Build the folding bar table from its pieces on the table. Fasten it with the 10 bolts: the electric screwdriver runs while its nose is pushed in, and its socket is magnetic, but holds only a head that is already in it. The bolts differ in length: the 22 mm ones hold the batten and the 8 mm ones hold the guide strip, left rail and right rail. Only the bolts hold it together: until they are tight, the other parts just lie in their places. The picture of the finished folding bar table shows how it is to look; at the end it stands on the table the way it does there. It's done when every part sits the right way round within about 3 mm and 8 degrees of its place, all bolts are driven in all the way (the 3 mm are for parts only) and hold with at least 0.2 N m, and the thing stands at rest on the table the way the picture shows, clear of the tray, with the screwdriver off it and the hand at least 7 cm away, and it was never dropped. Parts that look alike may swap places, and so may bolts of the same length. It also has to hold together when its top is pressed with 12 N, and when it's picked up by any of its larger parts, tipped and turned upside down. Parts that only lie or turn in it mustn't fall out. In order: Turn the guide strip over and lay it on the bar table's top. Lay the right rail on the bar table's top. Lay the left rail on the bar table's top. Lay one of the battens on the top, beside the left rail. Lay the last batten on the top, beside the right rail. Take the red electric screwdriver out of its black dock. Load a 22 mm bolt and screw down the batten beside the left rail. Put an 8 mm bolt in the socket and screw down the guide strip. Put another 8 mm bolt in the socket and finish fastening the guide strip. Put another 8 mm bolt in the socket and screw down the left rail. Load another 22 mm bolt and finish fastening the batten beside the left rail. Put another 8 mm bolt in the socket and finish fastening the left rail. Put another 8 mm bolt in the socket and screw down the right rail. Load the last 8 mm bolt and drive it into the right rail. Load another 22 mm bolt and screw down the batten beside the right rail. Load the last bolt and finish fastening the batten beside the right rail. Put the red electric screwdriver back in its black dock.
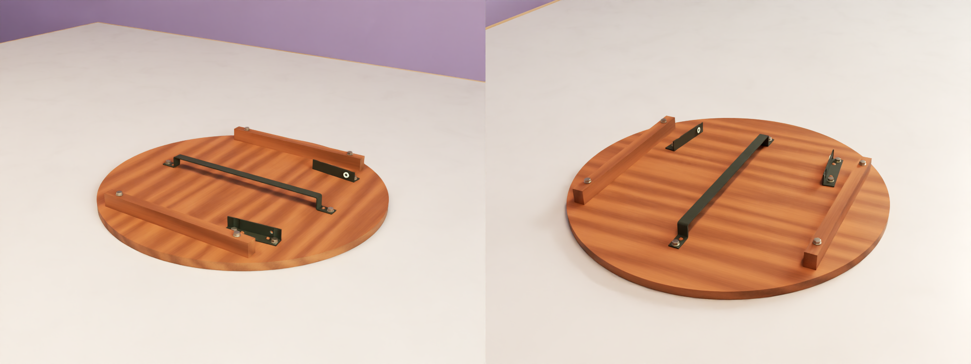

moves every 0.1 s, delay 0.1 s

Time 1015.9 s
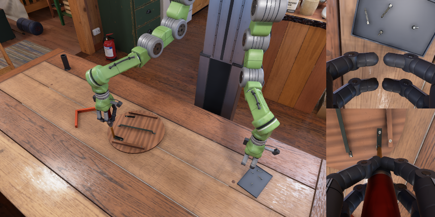C543 R435701446501600503467503406000t520495645i518506645m482508645r482489646e485633500 L594721397500600500451500413005t518510631i518489631m482490630r482510631e603661474

hold
hold
hold
R501503502
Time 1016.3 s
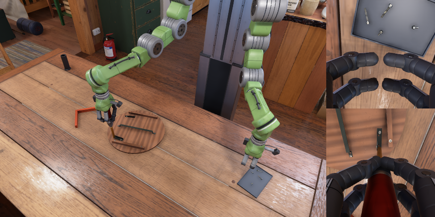C543 R435702446501600503467503406000t520495645i518506645m482508645r482489646e485633500 L594721397500600500451500413005t518510631i518489631m482490630r482510631e603661474

hold
hold
R501503502
hold
